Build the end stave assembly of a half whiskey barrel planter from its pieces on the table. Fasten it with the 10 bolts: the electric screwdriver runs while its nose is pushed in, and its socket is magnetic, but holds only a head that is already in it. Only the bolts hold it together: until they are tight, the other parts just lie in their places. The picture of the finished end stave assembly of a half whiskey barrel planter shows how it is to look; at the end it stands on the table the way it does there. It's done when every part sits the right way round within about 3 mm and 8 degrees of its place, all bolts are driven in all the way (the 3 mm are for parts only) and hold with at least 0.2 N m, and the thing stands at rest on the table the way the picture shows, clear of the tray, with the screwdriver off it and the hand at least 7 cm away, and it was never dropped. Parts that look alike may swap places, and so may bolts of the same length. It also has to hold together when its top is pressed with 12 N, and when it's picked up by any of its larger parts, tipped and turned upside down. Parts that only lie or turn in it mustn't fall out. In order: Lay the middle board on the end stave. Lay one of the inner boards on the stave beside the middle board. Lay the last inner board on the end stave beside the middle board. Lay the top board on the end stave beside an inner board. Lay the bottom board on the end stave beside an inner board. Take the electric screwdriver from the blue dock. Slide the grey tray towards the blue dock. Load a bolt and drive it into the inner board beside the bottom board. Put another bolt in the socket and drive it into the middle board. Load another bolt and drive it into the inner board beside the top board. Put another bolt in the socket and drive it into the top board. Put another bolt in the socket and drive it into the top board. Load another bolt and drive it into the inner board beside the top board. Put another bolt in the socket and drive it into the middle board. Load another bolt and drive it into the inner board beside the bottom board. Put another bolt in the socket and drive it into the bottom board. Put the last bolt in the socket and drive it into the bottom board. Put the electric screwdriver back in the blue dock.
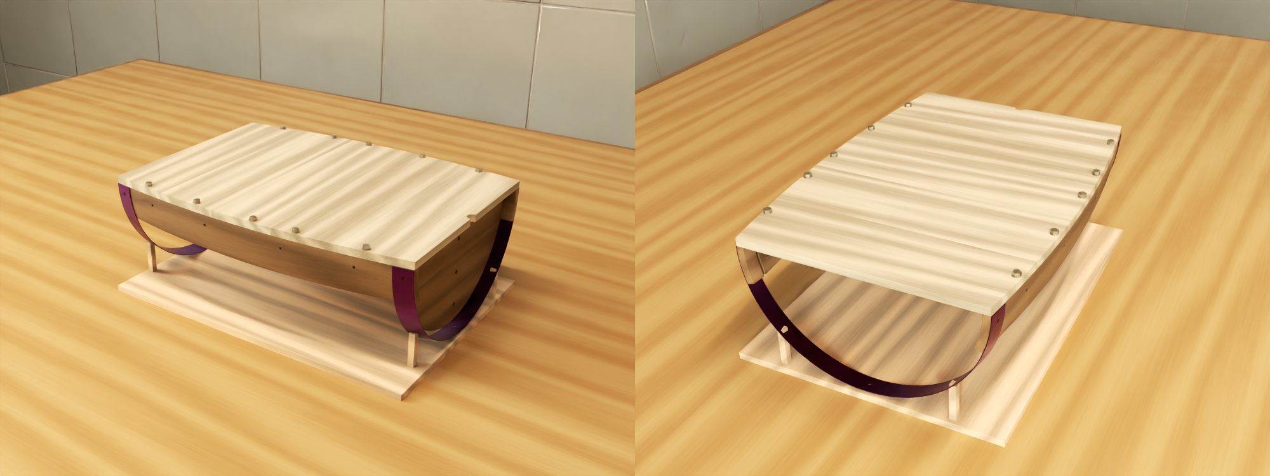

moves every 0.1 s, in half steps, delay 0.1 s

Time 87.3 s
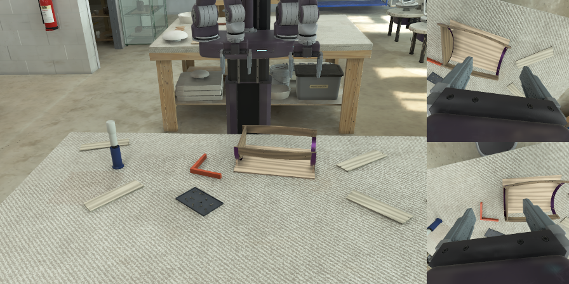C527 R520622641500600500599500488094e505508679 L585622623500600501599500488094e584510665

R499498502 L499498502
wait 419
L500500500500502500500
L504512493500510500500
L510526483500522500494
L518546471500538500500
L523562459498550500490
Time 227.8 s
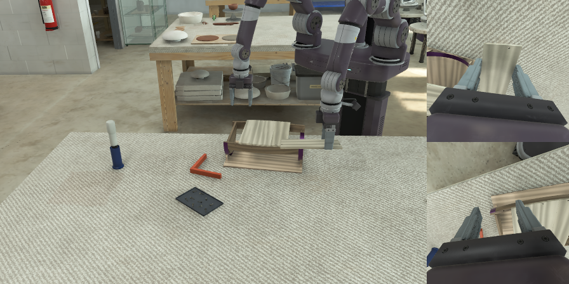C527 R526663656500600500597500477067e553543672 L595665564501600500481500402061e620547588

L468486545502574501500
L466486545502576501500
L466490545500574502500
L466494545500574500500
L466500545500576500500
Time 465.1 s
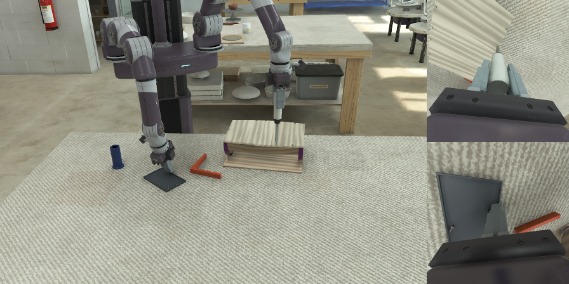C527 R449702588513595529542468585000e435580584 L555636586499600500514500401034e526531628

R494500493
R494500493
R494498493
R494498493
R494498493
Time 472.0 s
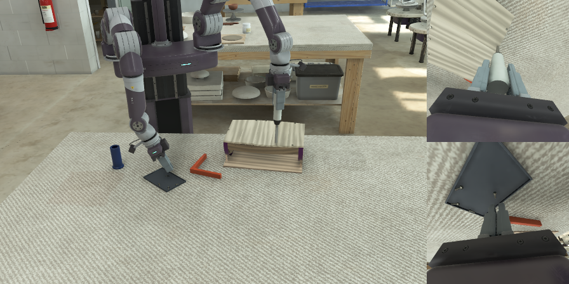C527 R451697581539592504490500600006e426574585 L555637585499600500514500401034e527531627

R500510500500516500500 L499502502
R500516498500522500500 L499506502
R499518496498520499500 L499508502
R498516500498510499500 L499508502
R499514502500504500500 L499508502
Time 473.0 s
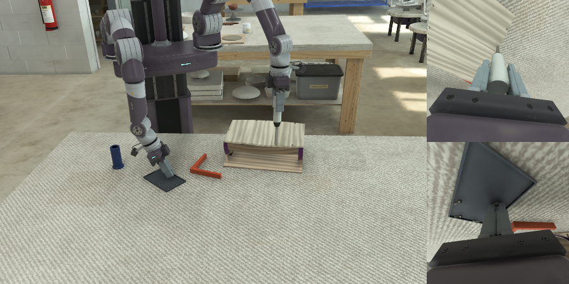C527 R451703581539592498506500600006e426581586 L555639586499600500515500401034e527532626

hold
hold
L499506502
hold
L499506502
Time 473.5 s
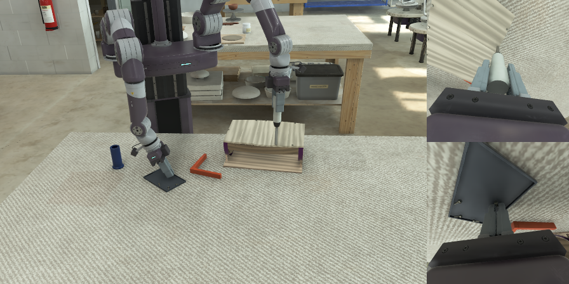C527 R451703581539592498506500600006e426581586 L554639585499600500515500401034e527532626

hold
hold
L499506502
hold
L499506502
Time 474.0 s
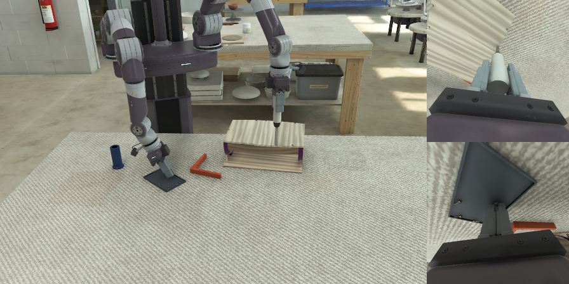C527 R451703581539592498506500600006e426581586 L554640585499600500515500401034e527533626

hold
hold
L500506502
hold
hold
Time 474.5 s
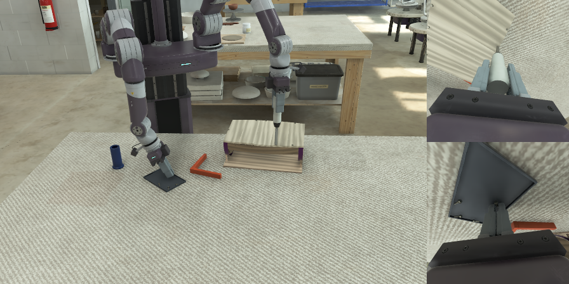C527 R451703581539592498506500600006e426581586 L555640585499600500515500401034e528533626

L499506502
hold
L499506502
hold
L500506502
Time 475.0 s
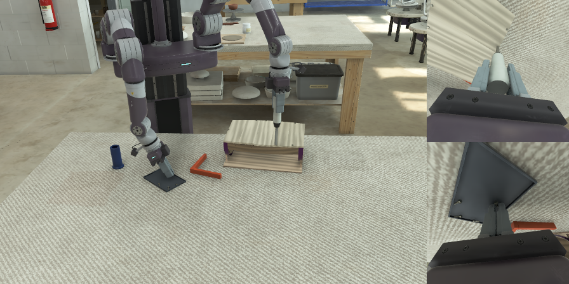C527 R451703581539592498506500600006e426581586 L554640585499600500515500401034e528533626

L500508502
hold
hold
hold
L499506502
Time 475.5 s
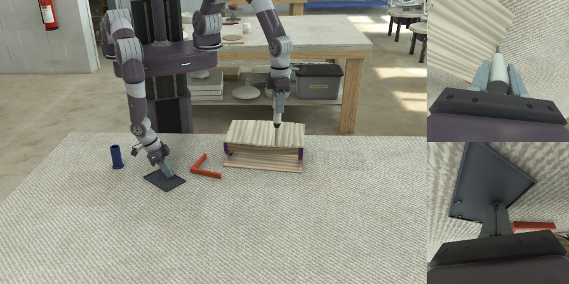C527 R451703581539592498506500600006e426581586 L555640585499600500515500401034e528533626

hold
hold
hold
hold
hold
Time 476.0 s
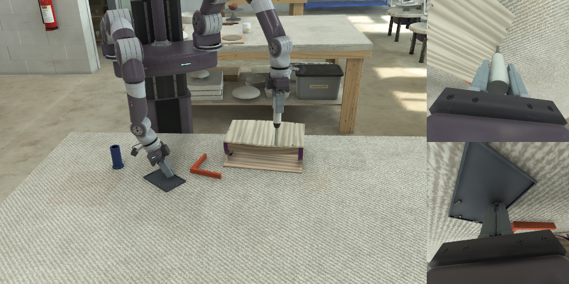C527 R451703581539592498506500600006e426581586 L555640585499600500515500401034e528533626

hold
hold
hold
hold
hold
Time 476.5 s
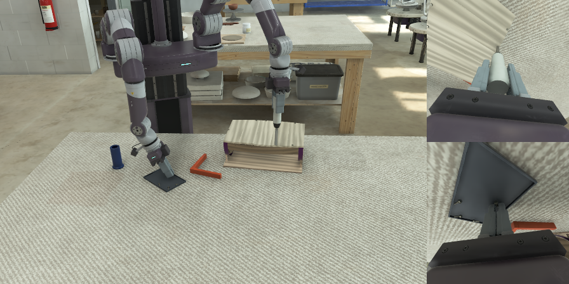C527 R451703581539592498506500600006e426581586 L554640585499600500515500401034e528533626

hold
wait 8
L499506502500498498500
L499504502500494498500
L500490502500494500500
L500472502
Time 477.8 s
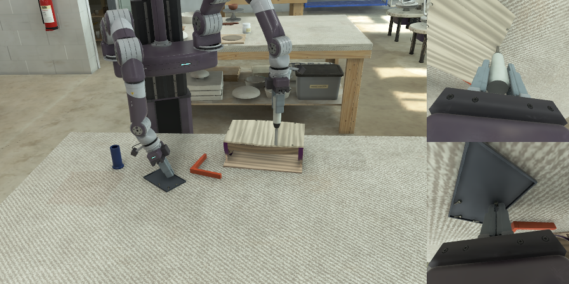C527 R451703581539592498506500600006e426581586 L554640585500600500517500401034e527533626

L500456502
L498446500
L496462501
L496484501
hold
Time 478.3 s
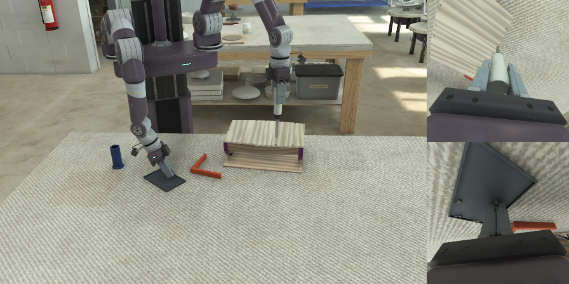C527 R451703580539592498506500600006e426580586 L555631585499600500518500402034e525527629

hold
hold
hold
hold
R499500502 L499496502
R499498502
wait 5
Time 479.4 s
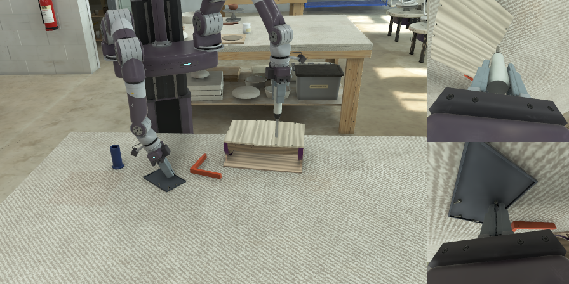C527 R451703581539592498506500600006e426580586 L555631585499600500518500402034e525527629

hold
R499498502500500500497
hold
hold
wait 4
R499492502500502500500
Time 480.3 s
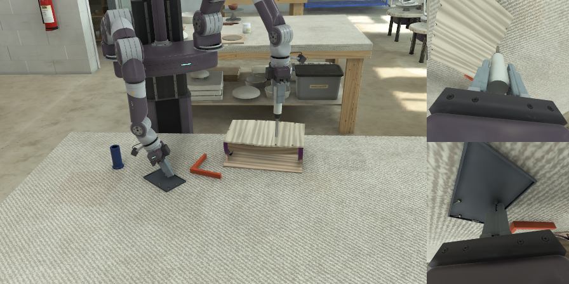C527 R451703581539592498506500600002e426580586 L555631585499600500518500402034e525527629

R499482502501506498500
R502468500511526493500
R506456499523552486500
R509454502535570481500
R510458506542580477500
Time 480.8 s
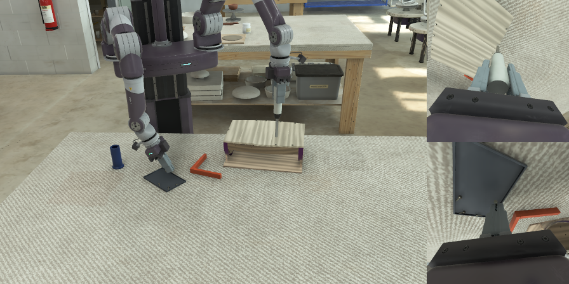C527 R452696580543590497527490596002e425575585 L555631585499600500518500402034e525527629

R513462511546584477500
R516466515550582476500
R517472519554580477500
R518476522558576476500
R519480526562574475500
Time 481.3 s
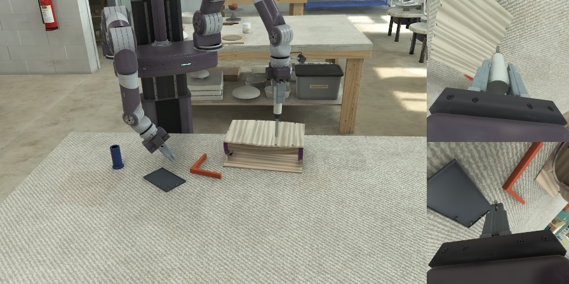C527 R456686583559581496576447537002e422570583 L555631585499600500518500402034e525527629

R522482530564572476500
R523484536569568477500
R526486539570564477500
R528486540573562478500
R529486544575560480500
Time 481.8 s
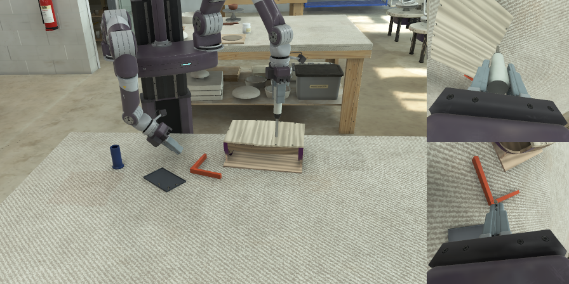C527 R463681591573569499558438447002e423574582 L555631585499600500518500402034e525527629

R532486546580556481500
R532486548580550481500
R525486537564538484500
R519488526545526489500
R510492516523512494500
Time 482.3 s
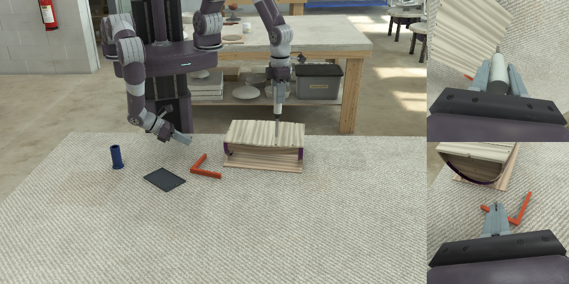C527 R472678603584555504511490401002e429580584 L555631585499600500518500402034e525527629

hold
hold
hold
hold
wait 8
R498500500500502500500
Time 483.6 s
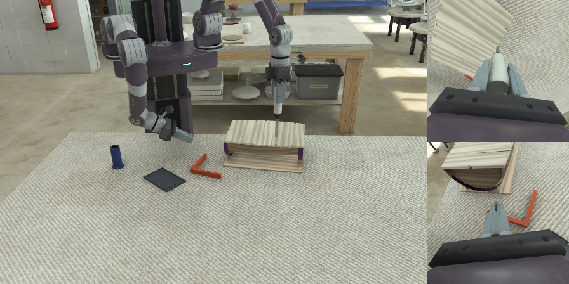C527 R473677605585552505506500400002e430581585 L555631585499600500518500402034e525527629

hold
hold
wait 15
L496492501
L490484502500498500500
L475474508500496500500
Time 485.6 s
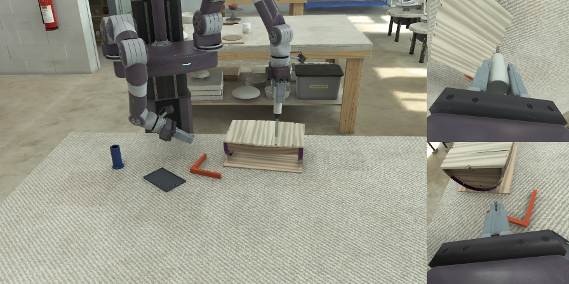C527 R473677604585552504505500400002e430581585 L554630585499600500518500402034e525527629

L452464514500494500500
L430458517500492500500
L414462521500492500500
L409472524502492501500
L407480525502490501500
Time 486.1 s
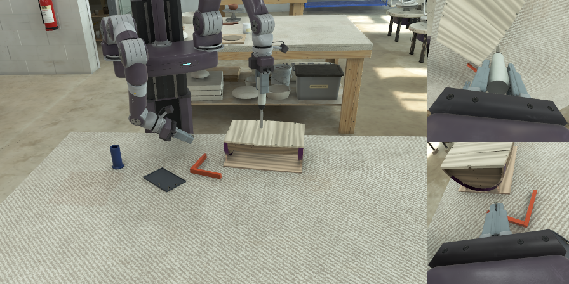C527 R473677604585552504505500400002e430581585 L538622589500600499525499403034e515518635

L403484524500490502500
R499498502 L403488524500490502500
L403492526500490502500
L403496526500492502500
L403500526500492502500
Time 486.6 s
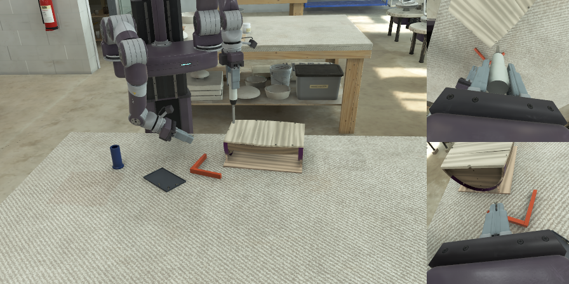C527 R473677605585552504505500400002e430581585 L512619595500600500534500406034e502511642

L403504526500490502500
L405508523500490502500
L409514524500490502500
L417520522502492501500
L429524519500494502500
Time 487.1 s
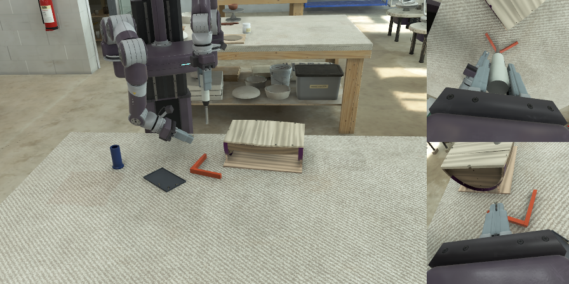C527 R473677605585552504505500400002e430581585 L487622602501600500542500409034e491510645

L442524516500494502500
L458524512500494502500
L473522509
L487514505
L495506505
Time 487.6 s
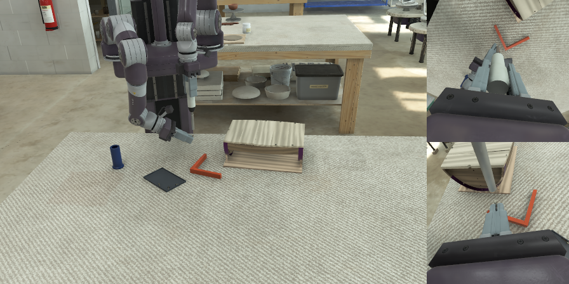C527 R473677604585552504505500400002e430581585 L475629604500600500546500411034e484513641

L499502504
hold
hold
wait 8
L498504500500502500500
L498514500500510500500
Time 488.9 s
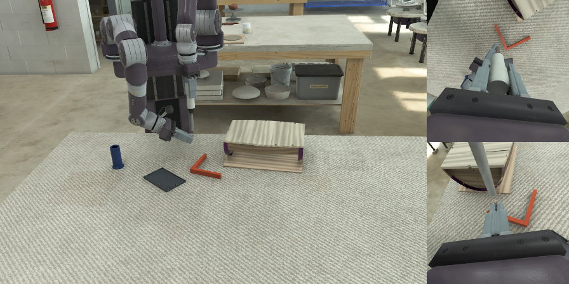C527 R473677605585552504505500400002e430581585 L474630605500600500546500411034e483513641

L499518502500510500500
L500514502
R499496502 L500506502
L499502502
R500498502 L499502502500498500500
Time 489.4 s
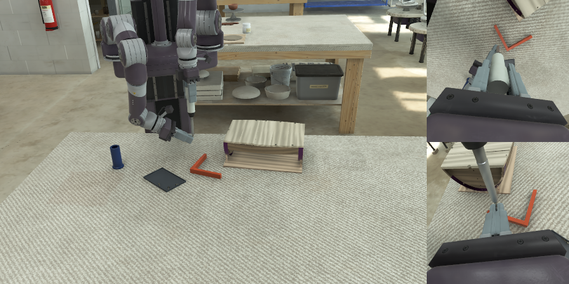C527 R473677604585552504505500400002e430581585 L474634604500600501542501409034e483516638

L497502503500494500500
L499500502500492500500
L498498500500494500500
L500498500500494502500
L502498501
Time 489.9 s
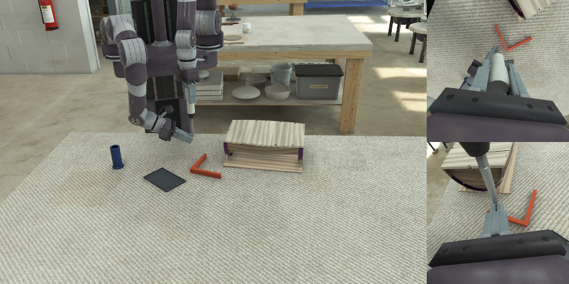C527 R473677604585552504505500400002e430581585 L474635604501600501546500411034e482517637

L503498503498496500500
L499496506
L497496505500498500500
L497498503500498500500
L496498501500498500500
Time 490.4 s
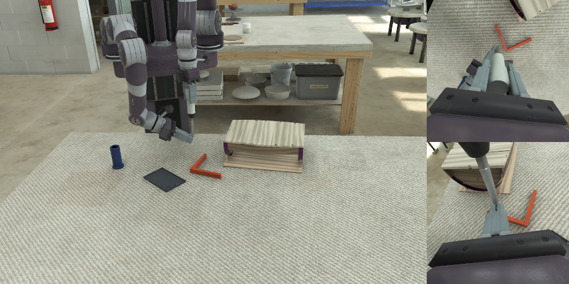C527 R473677605585552505505500400002e430581585 L474635605500600500549500413034e482517637

L498498499500496502500
L500498500500500502500
L502498500499504502500
L502498501498506500500
L499498502498506500500
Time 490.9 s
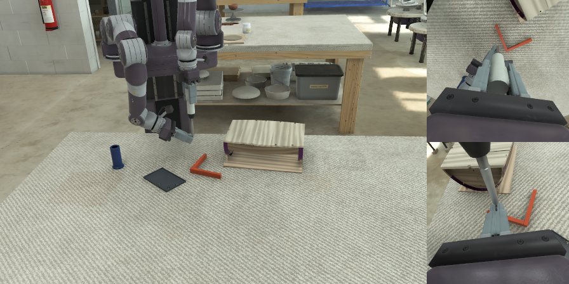C527 R473677604585552504505500400002e430581585 L474635604500600501549501413034e482517637

L499498504498504500500
hold
hold
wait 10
R500498502500500500506
hold
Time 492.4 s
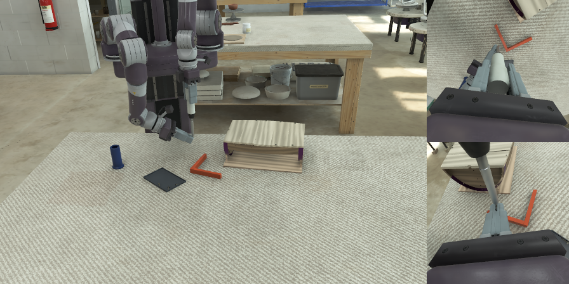C527 R473677604585552504505500400002e430581585 L474635604500600500546500411034e482517637

hold
R494500501 L502490501500502500500
R485500499 L506480501
R471500493495500505500 L524466496500504500500
R455502484489502513500 L545456491500508500500
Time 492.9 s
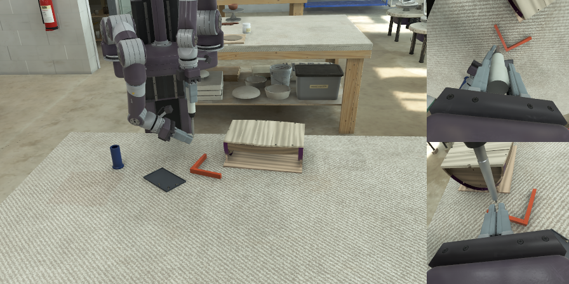C527 R471677604585553504505500400005e428581584 L475634604500600500546500411034e483516638

R446506466479504522500 L567456486500510498500
R446508447468502530504 L582462482500512498500
R455508433461498536504 L590472480500512498500
R463508423460494539497 L594480479500512498500
R472508418460492540497 L596486479500512498500
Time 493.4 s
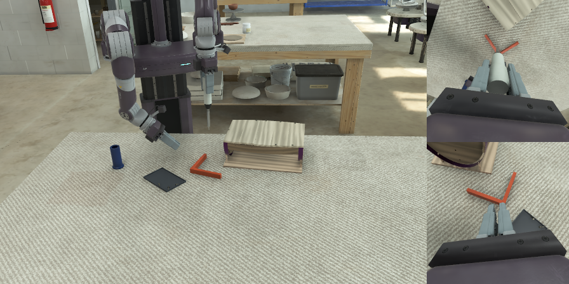C527 R458679592572569489506478403009e421573582 L494624600499600500537501407034e493511642

R478510417462488540497 L596492479500512498500
R485512419464484538500 L597496476500512498500
R486516419465484535500 L597500476500512498500
R487524423471486534500 L596508479498512499500
R490530433475486533500 L592516482497512497500
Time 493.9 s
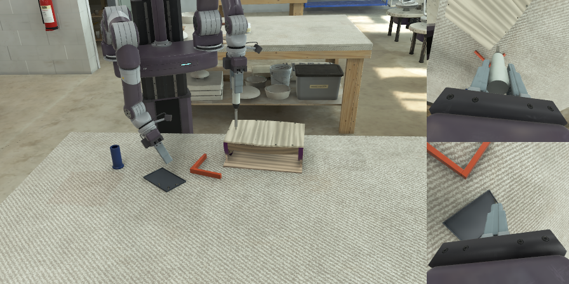C527 R452683569548582469531452418000e426566583 L520623593498600501526501403034e506514637

R494534448480488529500 L583522484499512496500
R495534462487490524500 L568526485500510498500
R494532477492494516500 L551526488500508498500
R495528489496496509500 L533524492500506498500
R497520497 L516518498
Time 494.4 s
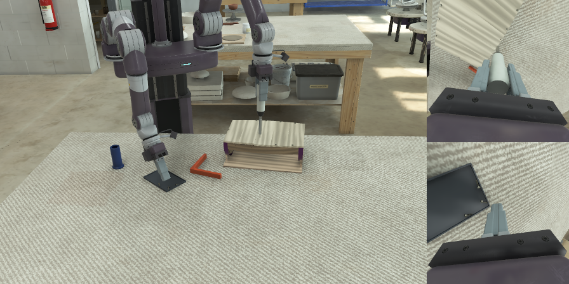C527 R450693556532586461550450430000e430574584 L541630588499600501516501401034e518522631

R496510501 L504512501
R499502502498500500500 L500504502
R498498500
L498496500500502500500
hold
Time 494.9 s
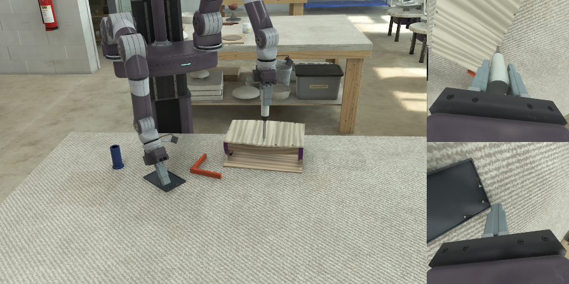C527 R450696555530587460552450431000e430577584 L543633588499600500515501401034e520525629

hold
hold
hold
hold
hold
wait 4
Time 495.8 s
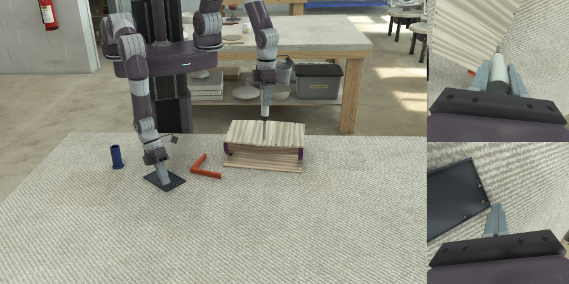C527 R450696555530587460552450431000e430577584 L543633587499600501514501401034e520525629

hold
hold
hold
hold
hold
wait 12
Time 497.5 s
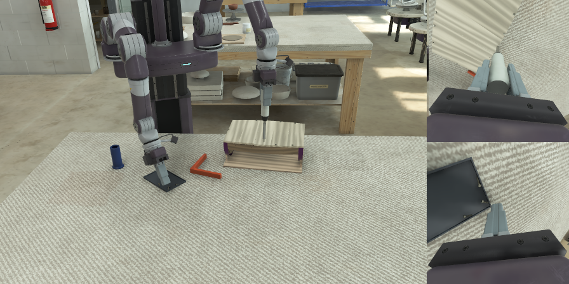C527 R450696555530587460552450431000e430577584 L543633587499600501514501401034e520525629

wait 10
R501500504 L500500502
R506504507 L502504501
R509510510 L502508501
R511518512 L502506501
R511520512 L500504502
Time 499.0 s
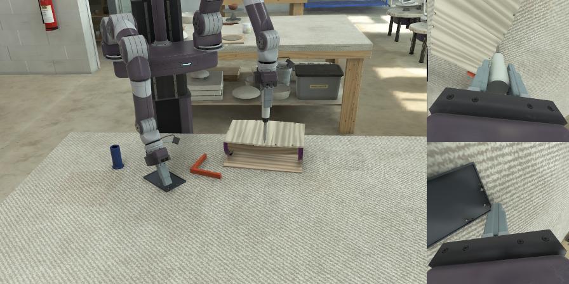C527 R452698556530587460552450431000e431578585 L544635587499600501514501401034e521526628

R506516507 L499502502
R499512506 L497500503
R497508505 L497500503
R495504505
R492500508 L499498502
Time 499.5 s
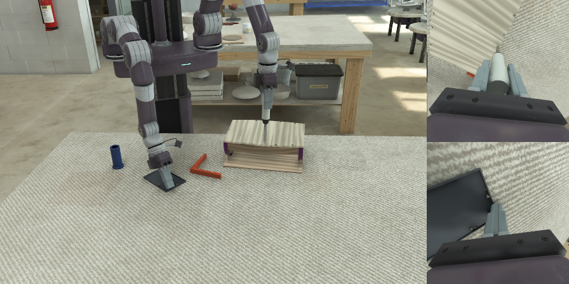C527 R453702558530587460552450431000e433583586 L544637587499600501514501401034e521527628

R492500510
R492500510
R492500510
R492500510
R492500510
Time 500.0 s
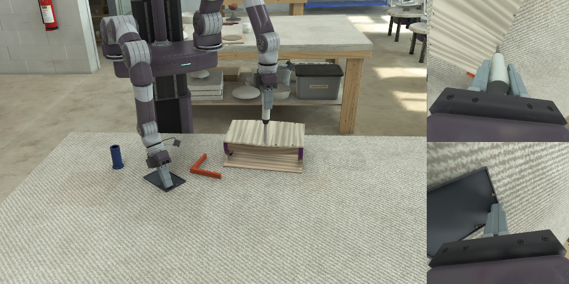C527 R451702560530586460552450431000e432583586 L544637587499600500514500401034e521527628

R492500510
R492500510
R490500511
R492500510
R492500510
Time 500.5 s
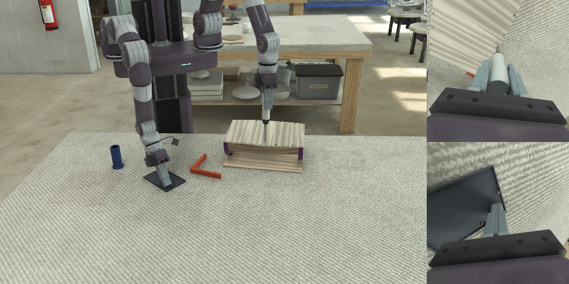C527 R450702562530586460552450431000e432583586 L544637587499600500514501401034e521527628

R494500508
R495496505
R497488503499496502500
R500480498496490507500
R501476496491474514514
